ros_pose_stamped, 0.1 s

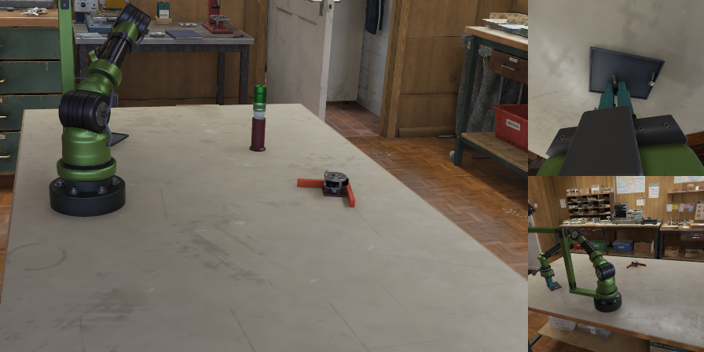R 64 499 20, -1 -1 -100, -18 -98 1, 11. Camera -49 -1558 633, 27 90 -34, 96 -27 5
pose: {position: {x: 0.0644, y: 0.4995, z: 0.0204}, orientation: {x: 0.996, y: -0.091, z: -0.002, w: 0.004}}
gripper: {position: 0.0106}

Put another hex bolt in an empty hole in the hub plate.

pose: {position: {x: 0.0663, y: 0.4989, z: 0.0344}, orientation: {x: 0.995, y: -0.095, z: -0.002, w: 0.000}}
gripper: {position: 0.0000}
